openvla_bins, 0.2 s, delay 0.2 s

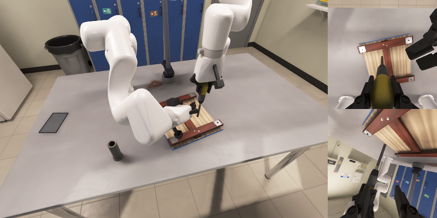R 92 -12 624, 55 -29 79, -83 -7 55, 50. L 171 -91 639, 0 70 71, -98 15 -15, 34. Camera 658, -2 -71 -71

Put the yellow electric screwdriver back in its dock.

141 123 131 144 120 140 142 128 128 128 128 128 128 0
